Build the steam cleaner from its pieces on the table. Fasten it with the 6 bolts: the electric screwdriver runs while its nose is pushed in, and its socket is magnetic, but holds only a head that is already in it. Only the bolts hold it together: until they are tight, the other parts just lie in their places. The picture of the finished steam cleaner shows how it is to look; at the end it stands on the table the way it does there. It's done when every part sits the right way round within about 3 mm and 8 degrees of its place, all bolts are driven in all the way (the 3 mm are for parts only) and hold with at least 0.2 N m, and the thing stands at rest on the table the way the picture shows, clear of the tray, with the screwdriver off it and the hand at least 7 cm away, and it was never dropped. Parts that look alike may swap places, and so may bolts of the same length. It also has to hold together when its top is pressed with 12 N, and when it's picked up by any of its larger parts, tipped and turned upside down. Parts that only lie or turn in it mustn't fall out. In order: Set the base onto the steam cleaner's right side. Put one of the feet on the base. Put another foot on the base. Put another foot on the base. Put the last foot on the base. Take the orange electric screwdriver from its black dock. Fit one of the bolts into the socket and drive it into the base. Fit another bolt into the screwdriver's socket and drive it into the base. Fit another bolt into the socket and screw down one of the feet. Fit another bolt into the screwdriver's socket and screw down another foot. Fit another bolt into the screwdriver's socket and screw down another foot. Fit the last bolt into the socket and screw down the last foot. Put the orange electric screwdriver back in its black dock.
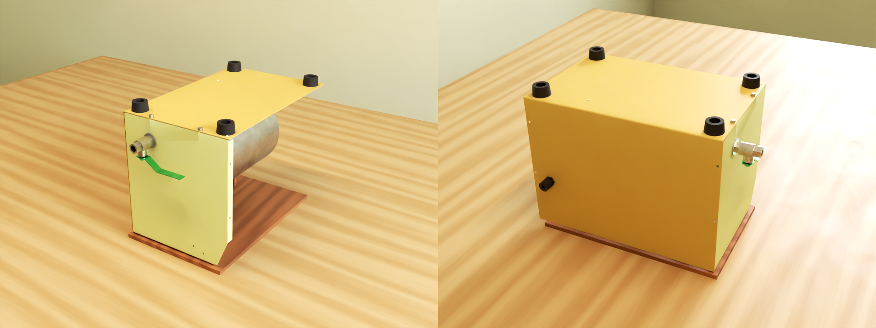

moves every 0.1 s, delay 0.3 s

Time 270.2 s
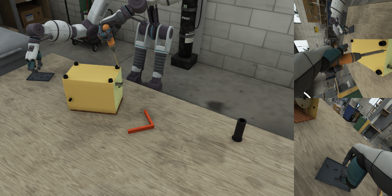C536 R329697607500600500480500402004t524541633i526576635m509555593e396672721 L449618527463561430583489446000t584382598i531461588m508460574e593538568

Le508526499
Le506523499
Le505528498
Le506525500
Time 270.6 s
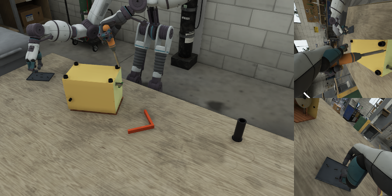C536 R329698608500600500480500402004t524541633i526576635m509555593e396671721 L449619527463562430583488446000t584382598i531461588m508460574e596546567

Le504523501
Le503526500
Le503525500
Le502525500
